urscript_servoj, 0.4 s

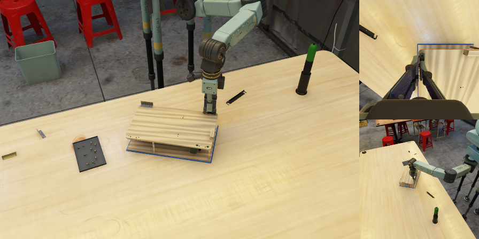R joints -30 107 93 86 72 88 66, 772 -135 857, 0 0 -100, 85 -53 0, 0. Torso joints 578. Base. Camera 1669 -549 1713, -70 23 -68, 33 94 -3
servoj([-0.5287, 1.8734, 1.6169, 1.5088, 1.2642, 1.5421, 1.1581])
rq_move(254)
set_torso([0.578])
set_base([0.000, 0.000, 0.0000])

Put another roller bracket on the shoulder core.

servoj([-0.5297, 1.8635, 1.6258, 1.5129, 1.2736, 1.5316, 1.1576])
rq_move(255)
